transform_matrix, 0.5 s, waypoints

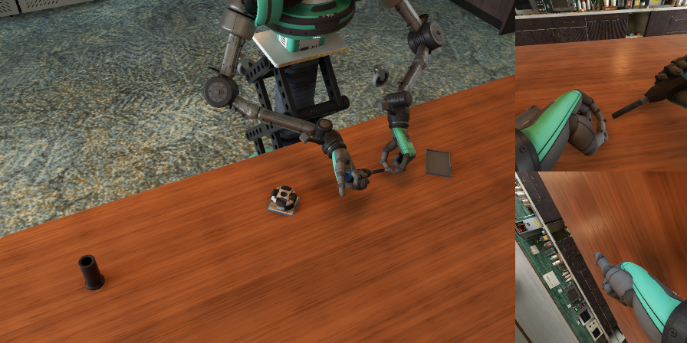R 580 -129 900, 87 28 41, 49 -34 -80, 0, tips 65 95 80, 22 43 76, 5 42 75, -11 39 72, -29 50 76. L 499 23 790, 11 -54 -84, -98 -20 0, 0, tips 17 -40 106, 19 -52 108, 6 -45 63, -10 -43 56, -22 -42 51. Base. Camera 1253 -804 1810, -63 32 -70, 44 90 2
right matrix: 0.086 0.494 0.865 0.580 -0.897 -0.339 0.282 -0.129 0.433 -0.801 0.415 0.900; gripper: 0.000; thumb: 0.065 0.095 0.080; index: 0.022 0.043 0.076; middle: 0.005 0.042 0.075; ring: -0.011 0.039 0.072; little: -0.029 0.050 0.076
left matrix: 0.170 -0.980 0.106 0.499 -0.820 -0.200 -0.536 0.023 0.546 0.004 -0.838 0.790; gripper: 0.000; thumb: 0.017 -0.040 0.106; index: 0.019 -0.052 0.108; middle: 0.006 -0.045 0.063; ring: -0.010 -0.043 0.056; little: -0.022 -0.042 0.051
base: 0.000 0.000 0.000

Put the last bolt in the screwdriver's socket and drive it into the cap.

right matrix: 0.088 0.491 0.867 0.576 -0.898 -0.337 0.282 -0.117 0.430 -0.803 0.412 0.896; thumb: 0.064 0.096 0.080; index: 0.022 0.043 0.073; middle: 0.005 0.043 0.071; ring: -0.012 0.040 0.070; little: -0.029 0.051 0.076
left matrix: 0.170 -0.980 0.106 0.499 -0.820 -0.200 -0.536 0.023 0.546 0.004 -0.837 0.790; thumb: 0.018 -0.049 0.102; index: 0.021 -0.042 0.101; little: -0.021 -0.042 0.051
